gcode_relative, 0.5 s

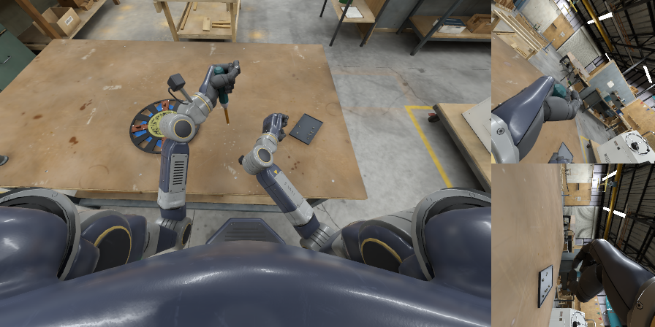R 489 -143 854, 40 -73 -56, 91 27 30, 0, tips 18 38 105, 19 57 107, 7 43 72, -10 41 64, -21 40 58. L 521 5 1054, 30 -95 0, -95 -30 -8, 0, tips 34 -66 102, 21 -40 66, 6 -39 66, -9 -34 62, -22 -32 59. Base. Head 0 64. Camera 95 0 1350, 44 0 -90, 0 -100 0

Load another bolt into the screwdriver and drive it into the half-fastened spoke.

T1 G91 G1 X12.4 Y-31.4 Z-10.5 A20.4 B2.4 C-20.1 S0.7
T1 M100 (middle) 0.0 1.0 1.0
T1 M100 (ring) 0.0 -1.4 1.0
T1 M100 (little) -0.3 -1.0 1.0
T2 G91 G1 X-2.2 Y112.1 Z-19.2 A0.4 B0.1 C5.4 S0.0
